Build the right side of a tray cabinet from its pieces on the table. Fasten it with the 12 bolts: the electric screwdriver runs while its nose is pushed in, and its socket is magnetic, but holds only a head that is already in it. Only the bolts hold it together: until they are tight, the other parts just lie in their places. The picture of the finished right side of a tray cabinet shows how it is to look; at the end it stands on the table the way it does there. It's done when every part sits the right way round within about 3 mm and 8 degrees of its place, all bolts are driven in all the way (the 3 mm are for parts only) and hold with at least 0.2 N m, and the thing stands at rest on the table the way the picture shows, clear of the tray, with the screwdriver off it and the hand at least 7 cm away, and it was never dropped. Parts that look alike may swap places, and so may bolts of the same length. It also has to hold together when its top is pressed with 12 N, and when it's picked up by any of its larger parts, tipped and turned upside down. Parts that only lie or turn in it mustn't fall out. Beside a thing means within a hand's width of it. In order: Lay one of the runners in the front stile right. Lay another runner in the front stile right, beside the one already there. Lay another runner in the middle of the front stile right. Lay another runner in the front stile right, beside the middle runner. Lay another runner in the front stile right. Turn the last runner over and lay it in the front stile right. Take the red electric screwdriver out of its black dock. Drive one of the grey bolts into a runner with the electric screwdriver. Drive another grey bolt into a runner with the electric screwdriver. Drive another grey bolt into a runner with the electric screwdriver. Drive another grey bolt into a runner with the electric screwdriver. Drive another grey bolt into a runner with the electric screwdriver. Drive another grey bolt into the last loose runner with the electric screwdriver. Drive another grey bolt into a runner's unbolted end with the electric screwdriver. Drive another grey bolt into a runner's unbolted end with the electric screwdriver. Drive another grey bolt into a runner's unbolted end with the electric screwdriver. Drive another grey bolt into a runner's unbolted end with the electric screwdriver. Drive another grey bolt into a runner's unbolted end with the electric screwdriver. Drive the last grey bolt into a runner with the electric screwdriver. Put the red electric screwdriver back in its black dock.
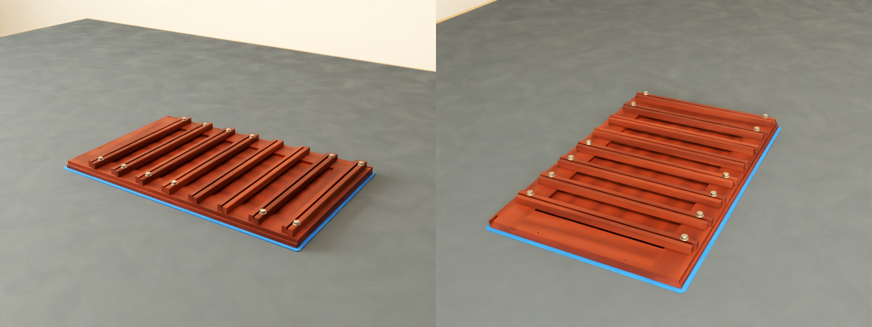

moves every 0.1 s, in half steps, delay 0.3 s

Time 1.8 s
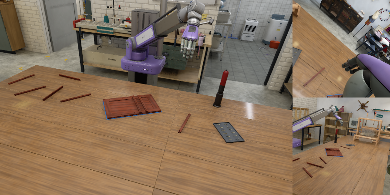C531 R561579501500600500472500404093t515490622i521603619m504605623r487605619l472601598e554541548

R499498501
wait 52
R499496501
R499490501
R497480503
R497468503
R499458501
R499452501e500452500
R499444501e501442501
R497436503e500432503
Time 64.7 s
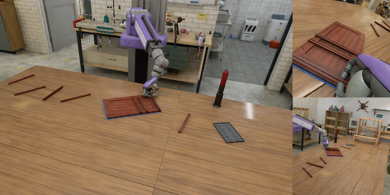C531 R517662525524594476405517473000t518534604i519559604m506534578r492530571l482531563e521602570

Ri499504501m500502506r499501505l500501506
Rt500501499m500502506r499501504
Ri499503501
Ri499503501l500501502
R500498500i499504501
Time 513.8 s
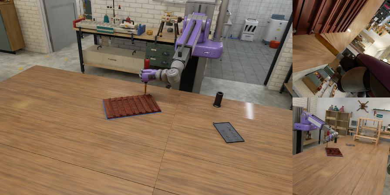C531 R500629542461510591411521459000t536564603i519531573m505529574r492526568l480528566e552606529

R500498500
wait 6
Rr501500499
hold
hold
hold
Rr499500498
R500500503
hold
R499498501
hold
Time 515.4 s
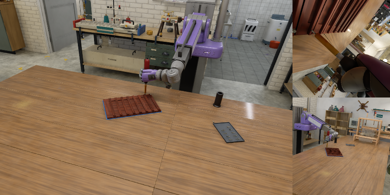C531 R500629542461510591411521459000t536564603i519531573m505529574r492526568l481528566e552606529

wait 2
Ri502499494
hold
R501500501
hold
R500498503
Ri501500494
hold
Ri500499494
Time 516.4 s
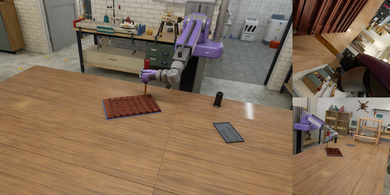C531 R500629542461510591411521459000t536564603i520531574m505529574r492526568l480528566e552606529

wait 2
Rl501501487
hold
R500494500500500500500
R501490499
R501490499
R500492497l502501486
R499494496
R499496499499500501500
Rr500499499
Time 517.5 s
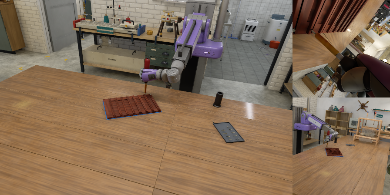C531 R500628541460509591411521459000t536564603i519532573m505529574r492526568l480528566e552605529

hold
hold
Ri501498495
hold
Rr500500499
hold
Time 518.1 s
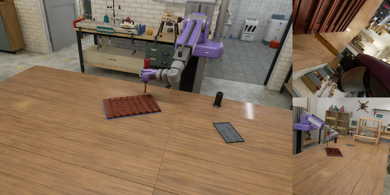C531 R500628541460509591411520459000t536564603i519532573m505529574r492526568l480528566e552605528

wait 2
Rr499501498
hold
R501498504
R501498507
R501498507i500499494
hold
Rr500500499
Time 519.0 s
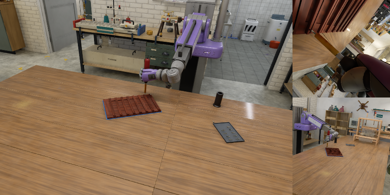C531 R500628541460509591411520459000t536564603i519531574m505529574r491526568l480528566e552605529

hold
hold
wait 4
Rr500499499
Ri501498495
hold
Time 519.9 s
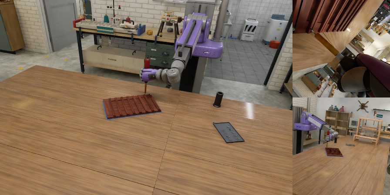C531 R500628542460509591411520459000t536564603i519531573m505529574r492526568l480528566e553605529

R499500501
hold
R500498503
Rr500500498
hold
R500500500
Ri501499494
R499498501
